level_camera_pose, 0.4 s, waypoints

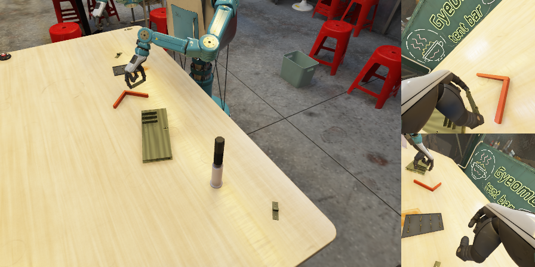R -535 640 1474, 16 98 -8, -45 0 -89, 15, tips 17 26 106, 17 68 107, 6 44 74. L -301 725 1071, 10 99 -2, 70 -6 71, 43, tips 15 -8 125, 15 -86 126, 7 -45 63. Base. Camera 833, 0 71 71, 100 -1 0
R366660618516598492455500411015t500500500i500500500m500500500 L425681518510599498570494571043t500500500i500500500m500500500 B500500500

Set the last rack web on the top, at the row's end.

Rm500500499 L425681518510599498570494571028t501490500i501510500 B529610418
